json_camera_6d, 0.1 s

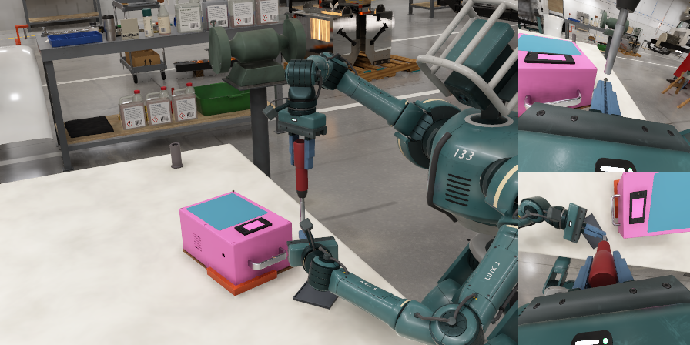R 101 -25 1403, 3 94 35, -68 -24 69, 34. L 112 155 1468, -13 -28 95, 99 -10 10, 2. Base. Camera 833, -5 -93 -38
{"right": {"position": [0.101, -0.025, 1.403], "rotation": [-0.735, 0.258, -0.627, -0.678, -0.243, 0.694], "gripper": 0.034}, "left": {"position": [0.112, 0.155, 1.468], "rotation": [-0.062, -0.954, -0.294, 0.990, -0.096, 0.104], "gripper": 0.002}, "base": [0.000, 0.000, 0.000]}

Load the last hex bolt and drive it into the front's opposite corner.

{"right": {"position": [0.101, -0.025, 1.403], "rotation": [-0.734, 0.254, -0.630, -0.678, -0.240, 0.694], "gripper": 0.000}, "left": {"position": [0.112, 0.155, 1.467], "rotation": [-0.061, -0.954, -0.294, 0.990, -0.095, 0.104], "gripper": 0.000}, "base": [0.000, 0.000, 0.000]}
